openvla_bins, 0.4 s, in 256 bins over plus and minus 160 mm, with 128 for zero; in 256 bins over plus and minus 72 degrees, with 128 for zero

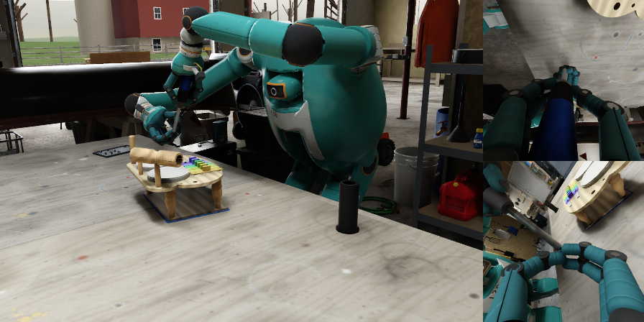R -199 -82 1309, 66 46 -60, -61 79 -6, 0, tips 0 -5 128, 12 6 130, -12 4 130. L -173 -177 1239, -26 75 61, -84 14 -52, 17, tips 0 17 145, 12 -18 146, -12 -16 147. Base. Camera 383, -3 -96 -26

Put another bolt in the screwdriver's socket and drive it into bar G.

128 128 128 128 128 128 0 128 128 128 128 128 128 128 128 128 131 129 128 128 128 128 4 128 128 128 128 128 128 128 128 128 128 128 128
